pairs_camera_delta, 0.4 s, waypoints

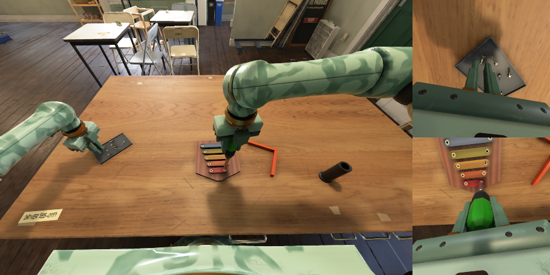R 76 30 421, -1 60 80, 98 -14 12, 34. L -467 53 597, 0 60 80, 11 -79 60, 11. Base. Camera 542, 0 -60 -80

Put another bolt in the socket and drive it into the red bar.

R: position x=+0 y=+2 z=+3 grip=-34 | L: position x=+0 y=+2 z=+2 rotation rx=+0.0 ry=-0.7 rz=-1.0
